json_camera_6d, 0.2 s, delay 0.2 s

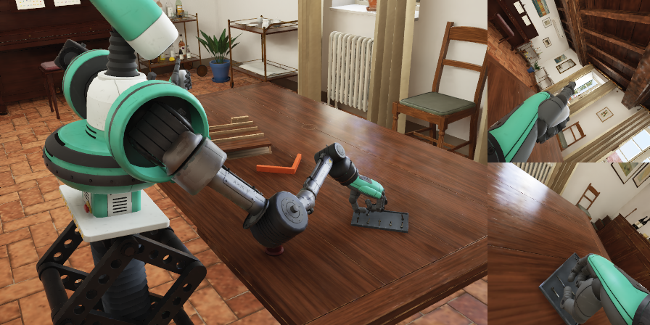R 349 144 1327, 10 91 41, 99 -9 -5, 2, tips 18 35 107, 18 59 107, 7 43 74, -10 40 66, -21 39 60. L -183 -342 1812, 89 -41 18, 37 45 -81, 0, tips 68 -95 79, 21 -36 79, 5 -30 68, -11 -28 65, -27 -35 71. Base. Camera 706, -4 -91 -41
{"right": {"position": [0.349, 0.144, 1.327], "rotation": [0.007, -0.410, 0.912, 0.995, -0.093, -0.049], "gripper": 0.002, "thumb": [0.018, 0.035, 0.107], "index": [0.018, 0.059, 0.107], "middle": [0.007, 0.043, 0.074], "ring": [-0.010, 0.040, 0.066], "little": [-0.021, 0.039, 0.060]}, "left": {"position": [-0.183, -0.342, 1.812], "rotation": [-0.250, -0.791, -0.558, 0.373, 0.453, -0.810], "gripper": 0.000, "thumb": [0.068, -0.095, 0.079], "index": [0.021, -0.036, 0.079], "middle": [0.005, -0.030, 0.068], "ring": [-0.011, -0.028, 0.065], "little": [-0.027, -0.035, 0.071]}, "base": [0.000, 0.000, 0.000]}

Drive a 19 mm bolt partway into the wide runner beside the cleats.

{"right": {"position": [0.349, 0.144, 1.327], "rotation": [0.007, -0.410, 0.912, 0.994, -0.093, -0.049], "gripper": 0.002, "thumb": [0.018, 0.034, 0.107], "index": [0.018, 0.059, 0.108], "middle": [0.007, 0.043, 0.074], "ring": [-0.010, 0.040, 0.066], "little": [-0.021, 0.039, 0.060]}, "left": {"position": [-0.183, -0.345, 1.811], "rotation": [-0.248, -0.792, -0.557, 0.373, 0.453, -0.810], "gripper": 0.000, "thumb": [0.064, -0.095, 0.080], "index": [0.022, -0.037, 0.073], "middle": [0.005, -0.032, 0.062], "ring": [-0.012, -0.030, 0.060], "little": [-0.027, -0.036, 0.068]}, "base": [0.000, 0.000, 0.000]}
